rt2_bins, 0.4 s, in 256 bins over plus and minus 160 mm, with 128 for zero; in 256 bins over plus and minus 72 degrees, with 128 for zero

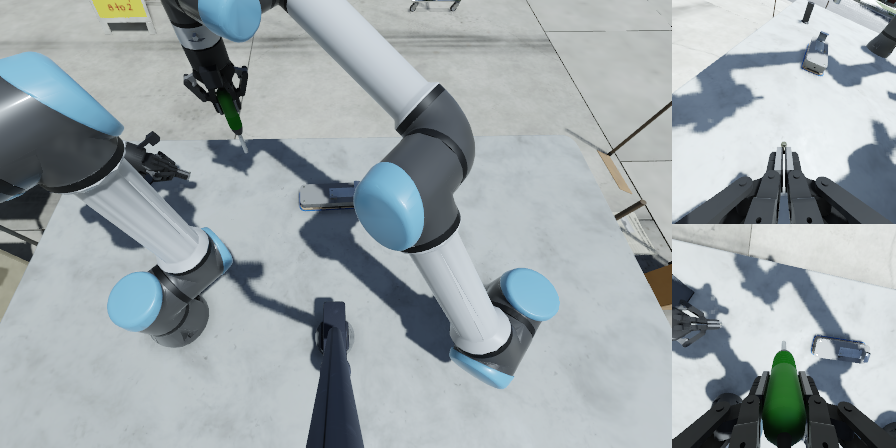R 472 239 364, 2 0 -100, 20 -98 0, 31. L 465 458 114, 5 -75 -66, -92 -29 25, 2. Camera -96 -1 845, 46 -1 -89, -2 -100 0

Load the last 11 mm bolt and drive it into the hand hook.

0 128 130 124 128 128 128 191 128 60 142 104 110 124 255
